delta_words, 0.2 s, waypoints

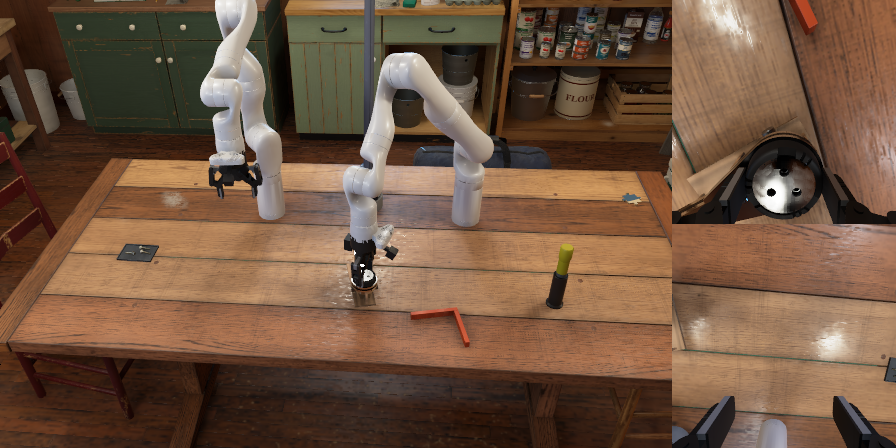R -316 1009 1489, 0 100 0, -100 0 2, 84. L 33 1208 1359, 0 100 -1, -39 -1 -92, 65. Camera 2060, -2 60 80, 100 4 0

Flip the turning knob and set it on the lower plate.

L right 0 open 15
